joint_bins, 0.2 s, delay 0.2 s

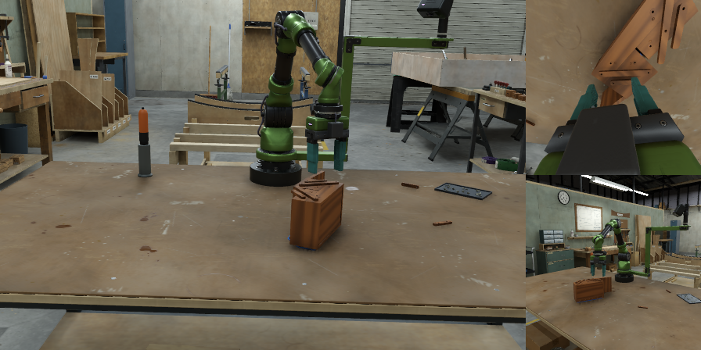R joints -8 23 9 95 -23 71 -28, 424 115 155, 3 2 -100, 44 -90 0, 63. Camera 1688 -30 473, -97 -1 -26, -1 100 3

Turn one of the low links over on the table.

122 137 144 116 126 129 91 137
